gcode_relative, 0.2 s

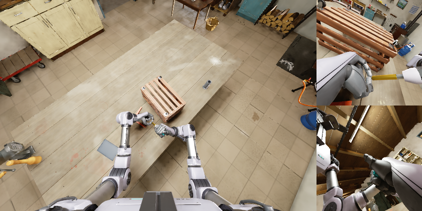R 256 17 245, -59 78 20, 66 33 68, 0, tips 68 94 80, 21 32 67, 5 29 60, -10 27 57, -27 39 70. L 382 45 79, -48 -67 -57, -88 40 27, 0, tips 15 -40 108, 21 -51 110, 5 -44 68, -11 -41 60, -27 -38 55. Base. Head 0 69. Camera 216 0 868, 36 0 -93, 0 -100 0

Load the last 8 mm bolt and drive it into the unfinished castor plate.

T1 G91 G1 X3.1 Y2.7 Z2.3 A1.9 B1.8 C-3.6 S0.4
T2 G91 G1 X0.0 Y0.0 Z0.0 A-2.1 B-2.0 C3.8 S0.0
